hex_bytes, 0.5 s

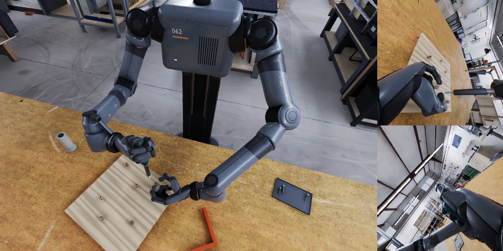R -84 439 323, 93 -22 30, 28 -11 -95, 0, tips 69 94 79, 24 45 85, 6 40 80, -12 35 73. L -109 668 285, -79 -3 62, 55 -48 68, 10, tips 17 -28 108, 26 -65 109, 6 -44 75, -13 -40 67. Base. Camera 1542, 1 76 65, 100 -2 0

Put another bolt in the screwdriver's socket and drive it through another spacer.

7AB76062A800800800FFF8008008008008008008008008008008008008177B67887573DE891E44800800800800800800800800800800800800800800800
